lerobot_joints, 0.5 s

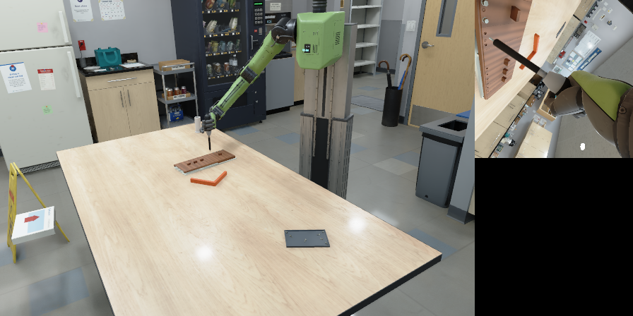R joints -22 45 52 64 -49, 366 -514 179, 95 -32 -4, 32 95 -3, 0, tips 35 64 102, 20 38 68, 6 37 67, -9 34 61. Torso joints 861. Base. Camera 1715 704 778, -75 -54 -40, -57 82 -4
{"j1.pos": -21.8, "j2.pos": 45.1, "j3.pos": 52.4, "j4.pos": 63.6, "j5.pos": -48.8, "grip.pos": 0, "thumb_x.pos": 34.8, "thumb_y.pos": 64.3, "thumb_z.pos": 102.1, "index_x.pos": 20.1, "index_y.pos": 37.8, "index_z.pos": 67.8, "middle_x.pos": 5.9, "middle_y.pos": 37.1, "middle_z.pos": 67.2, "ring_x.pos": -9.1, "ring_y.pos": 33.9, "ring_z.pos": 61.3, "t1.pos": 860.7, "forward.pos": 0.0, "left.pos": 0.0, "turn_left.pos": 0.0}

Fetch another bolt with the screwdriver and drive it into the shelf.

{"j1.pos": -20.9, "j2.pos": 43.7, "j3.pos": 52.3, "j4.pos": 61.6, "j5.pos": -49.6, "grip.pos": 0, "thumb_x.pos": 34.7, "thumb_y.pos": 65.2, "thumb_z.pos": 101.5, "index_x.pos": 20.1, "index_y.pos": 44.8, "index_z.pos": 57.8, "middle_x.pos": 4.9, "middle_y.pos": 46.1, "middle_z.pos": 57.2, "ring_x.pos": -9.8, "ring_y.pos": 43.8, "ring_z.pos": 54.3, "t1.pos": 860.8, "forward.pos": 0.0, "left.pos": 0.0, "turn_left.pos": 0.0}
